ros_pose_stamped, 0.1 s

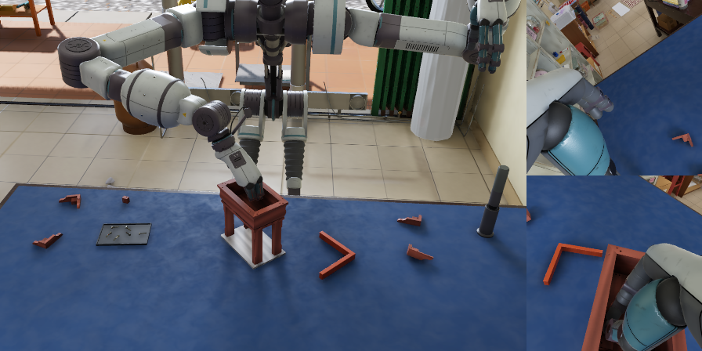R 632 -10 921, -29 18 -94, 85 50 -17, 0, tips 22 49 151, 25 66 153, 9 56 78. L 505 555 1299, -1 1 -100, -100 0 1, 119, tips 21 14 152, 30 -130 154, 6 -130 154. Base. Camera 1868 103 1803, -83 -6 -55, -7 100 0
right_pose: {position: {x: 0.6325, y: -0.0095, z: 0.9207}, orientation: {x: -0.501, y: -0.849, z: -0.003, w: 0.171}}
right_gripper: {position: 0.0000}
right_thumb: {thumb_x: 0.0219, thumb_y: 0.0490, thumb_z: 0.1511}
right_index: {index_x: 0.0251, index_y: 0.0661, index_z: 0.1526}
right_middle: {middle_x: 0.0089, middle_y: 0.0559, middle_z: 0.0783}
left_pose: {position: {x: 0.5052, y: 0.5553, z: 1.2994}, orientation: {x: -0.709, y: 0.705, z: 0.004, w: 0.001}}
left_gripper: {position: 0.1190}
left_thumb: {thumb_x: 0.0214, thumb_y: 0.0135, thumb_z: 0.1519}
left_index: {index_x: 0.0299, index_y: -0.1296, index_z: 0.1536}
left_middle: {middle_x: 0.0058, middle_y: -0.1301, middle_z: 0.1545}
base: {forward: 0.0000, left: 0.0000, turn_left: 0.000}

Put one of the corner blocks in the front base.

right_pose: {position: {x: 0.6292, y: -0.0120, z: 0.9222}, orientation: {x: -0.502, y: -0.848, z: 0.004, w: 0.174}}
right_thumb: {thumb_x: 0.0220, thumb_y: 0.0514, thumb_z: 0.1503}
right_index: {index_x: 0.0250, index_y: 0.0645, index_z: 0.1521}
right_middle: {middle_x: 0.0089, middle_y: 0.0556, middle_z: 0.0784}
left_pose: {position: {x: 0.5053, y: 0.5551, z: 1.2992}, orientation: {x: -0.709, y: 0.705, z: 0.005, w: 0.001}}
